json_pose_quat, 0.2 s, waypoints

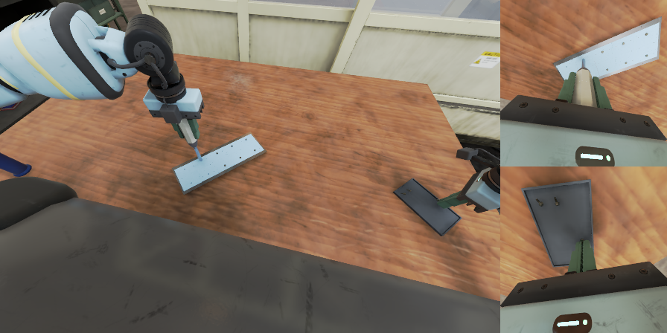R 480 -490 787, 0 0 -100, 76 -65 0, 2. L 470 249 904, 0 0 -100, 17 -99 0, 30. Base. Camera 198 15 1244, 51 12 -85, 22 -97 0
{"right": {"position": [0.480, -0.490, 0.787], "rotation": [0.002, 0.907, 0.421, -0.001], "gripper": 0.002}, "left": {"position": [0.470, 0.249, 0.904], "rotation": [0.000, -0.996, -0.085, 0.002], "gripper": 0.030}, "base": [0.000, 0.000, 0.000]}

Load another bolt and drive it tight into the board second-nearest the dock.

{"right": {"position": [0.479, -0.490, 0.787], "rotation": [0.002, 0.907, 0.421, -0.002], "gripper": 0.000}, "left": {"position": [0.470, 0.249, 0.900], "rotation": [0.001, -0.996, -0.085, 0.002], "gripper": 0.014}}
